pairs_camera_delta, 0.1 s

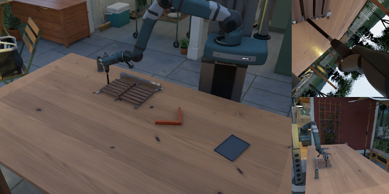R -273 -232 1640, -68 -30 67, -71 47 -52, 0, tips 35 63 103, 20 37 68, 5 35 70. Base. Camera 880, -1 -83 -55

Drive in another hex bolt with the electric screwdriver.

position x=-2 y=+1 z=-1 rotation rx=+0.1 ry=-0.1 rz=+0.2 thumb thumb_x=+0 thumb_y=+2 thumb_z=-1 index index_x=+0 index_y=+9 index_z=-10 middle middle_x=+0 middle_y=+8 middle_z=-14 | base forward=+0 left=+0 turn_left=+0.0
